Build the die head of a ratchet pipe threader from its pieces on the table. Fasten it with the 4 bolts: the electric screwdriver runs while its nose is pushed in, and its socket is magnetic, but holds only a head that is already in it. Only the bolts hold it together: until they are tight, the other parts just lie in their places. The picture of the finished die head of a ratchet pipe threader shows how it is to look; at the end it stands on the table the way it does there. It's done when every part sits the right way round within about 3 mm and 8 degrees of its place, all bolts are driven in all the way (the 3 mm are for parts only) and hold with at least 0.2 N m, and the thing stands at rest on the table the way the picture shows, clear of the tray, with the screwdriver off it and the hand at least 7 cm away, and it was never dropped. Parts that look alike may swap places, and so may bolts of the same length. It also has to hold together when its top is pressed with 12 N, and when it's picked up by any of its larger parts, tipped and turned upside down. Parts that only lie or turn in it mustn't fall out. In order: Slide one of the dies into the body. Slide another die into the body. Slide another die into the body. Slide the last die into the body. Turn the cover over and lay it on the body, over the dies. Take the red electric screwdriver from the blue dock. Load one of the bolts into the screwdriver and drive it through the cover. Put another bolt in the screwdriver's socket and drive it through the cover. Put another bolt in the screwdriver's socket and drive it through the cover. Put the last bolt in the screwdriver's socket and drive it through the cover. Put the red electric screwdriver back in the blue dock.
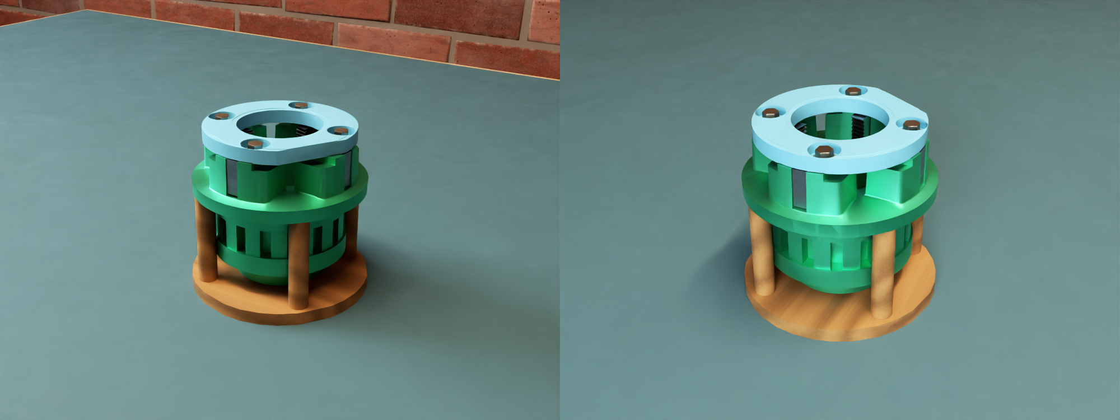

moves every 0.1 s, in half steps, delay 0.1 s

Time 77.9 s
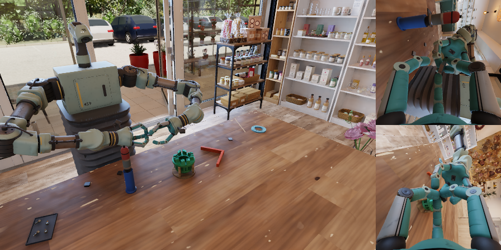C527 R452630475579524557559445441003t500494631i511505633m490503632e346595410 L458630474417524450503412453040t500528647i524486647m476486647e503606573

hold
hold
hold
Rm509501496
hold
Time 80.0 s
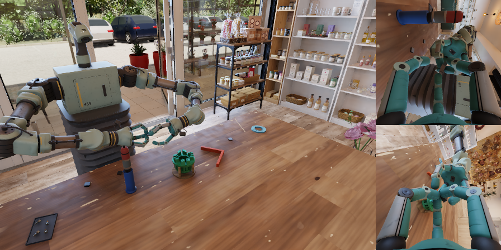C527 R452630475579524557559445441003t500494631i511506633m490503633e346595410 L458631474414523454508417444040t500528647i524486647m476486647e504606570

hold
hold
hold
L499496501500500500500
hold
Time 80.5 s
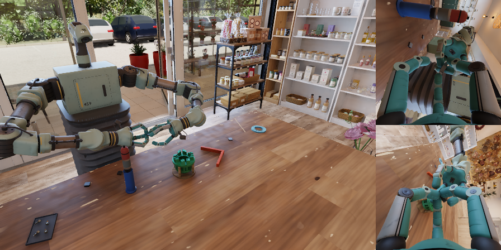C527 R452630475579524557559445441003t500494631i511506633m490503633e346595410 L458631474412521458511423437040t500528647i524486647m476486647e504607568

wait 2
Lt500494500i493505500m507505500
Li491506500m509506500
Lt500494500i495503500m505503500
Lt500494500i496502500m502501500
Lt500496498i496502498m505503498
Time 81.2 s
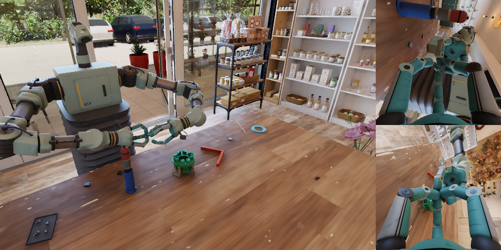C527 R452630475579524557559445441003t500494631i510506633m490503633e346595410 L458631474412521458511423438026t500522647i517490647m482489647e504607568

Ri491495493 Lt500493496i492504496m510506495
Lt500491495i490506494m513509493
hold
hold
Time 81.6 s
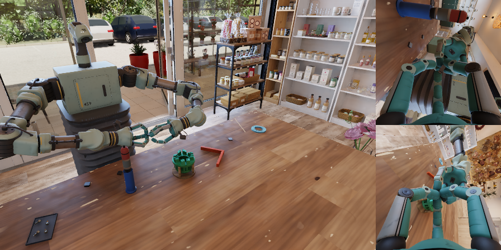C527 R452630475579524557559445441003t500494631i511505633m490503633e346595410 L458631474412521458511423438018t500520646i510494643m484489646e504607568

Lt500491497m509510495
Li499500500
hold
Lt500491496
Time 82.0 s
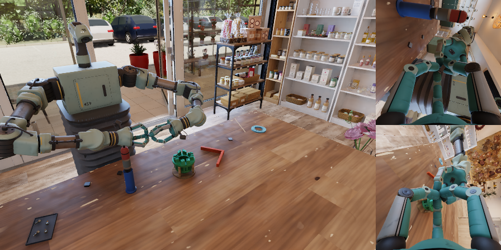C527 R452630475579524557559445441003t500494631i511505633m490503633e346595410 L458631474412521458511423438014t500520646i506497641m485489646e504607568

Lm508511494
hold
Rm510501495
Lm508511495
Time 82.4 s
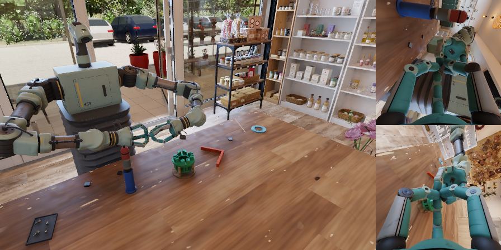C527 R452630475579524557559445441003t500494631i511505633m490503633e346595410 L458631474412521458511423438014t500520646i506496641m485489646e504607568

hold
hold
hold
Lm508512494
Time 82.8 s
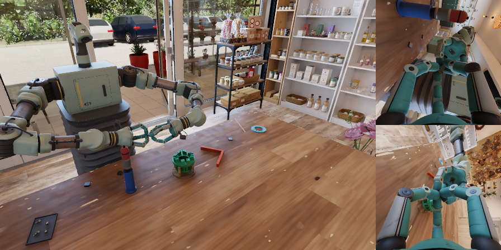C527 R452630475579524557559445441003t500494631i511505633m490503633e346595410 L458631474412521458511423438014t500520646i506496641m485489646e504607568

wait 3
Rt500501499i495498497m505500497
Rt500501500i499500500m501500500 Lm507512494
Rt500499500i501501500m499501500
Rt500497500i503501500m497502500 Lm507512495
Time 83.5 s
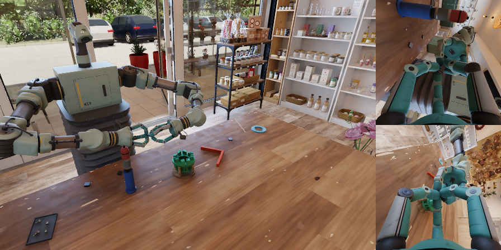C527 R452630475579524557559445441003t500494631i510505633m490503633e346595410 L458631474412521458511423438014t500520646i506496641m485490646e504607568

Rt500496500i504502500m496502500
Rt500491501i506503500m495504500
Rt500492501i503502500
Rt500494501i501501500m499503500
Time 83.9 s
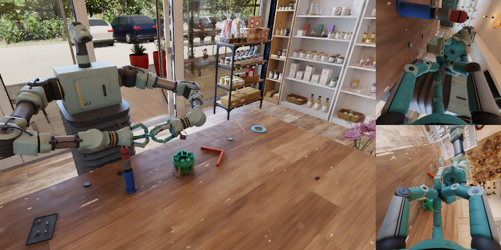C527 R452629475579524557559445441012t500489632i514507633m486505633e346595410 L458631474412521458511423438014t500520646i506496641m485490646e504607568

hold
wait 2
Lm507512495
hold
hold
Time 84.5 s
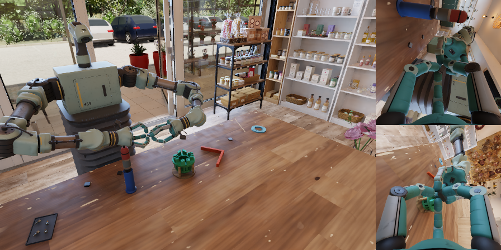C527 R452630475579524557559445441018t500483632i515508633m485508633e346595410 L458631474412521458511423438014t500520646i506496641m484490646e504607568

hold
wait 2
Lm507513495
hold
hold
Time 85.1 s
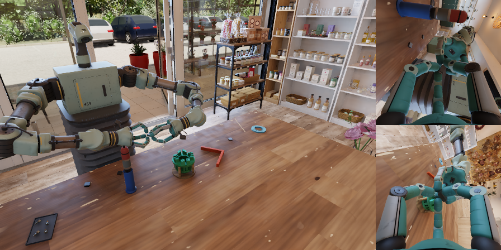C527 R452630475579524557559445441018t500483632i515508633m485508633e346595410 L458631474412521458511423438015t500520646i506496641m484490647e504607568

hold
Lm508512494
hold
hold
hold
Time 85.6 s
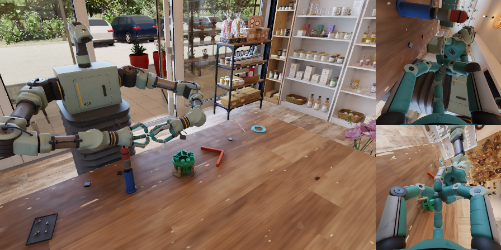C527 R452630475579524557559445441018t500483632i515508633m485508633e346595410 L458631474412521458511423438015t500520646i506496641m483490647e504607568

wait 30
R491496497
R484492493
R472488483
R462486476
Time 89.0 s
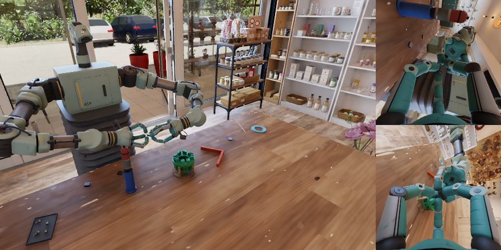C527 R451629474579524557559445441018t500483632i515508633m485508633e345595410 L458631474412521458511423438015t500520646i506496641m483490647e504607568

R450484468 L497498500503500500500
R445484462501500504500t500499500i500501500m499501500e453444490 L497498500508498500500
R445492465506504514500 L501498501520494500500
R452500472509506525500t500498500i501501500 L507498501533492501500
